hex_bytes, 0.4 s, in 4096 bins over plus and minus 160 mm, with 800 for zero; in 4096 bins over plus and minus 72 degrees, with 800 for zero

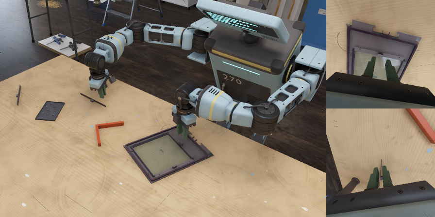R -261 903 1324, 7 98 19, -30 20 -93, 12. L 117 917 1062, 0 100 -1, 53 -1 -85, 29. Base. Camera 989, 2 59 80, 100 -4 0

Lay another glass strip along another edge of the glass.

5F97C28EF84A858997E51800800800800800800BD9800800800
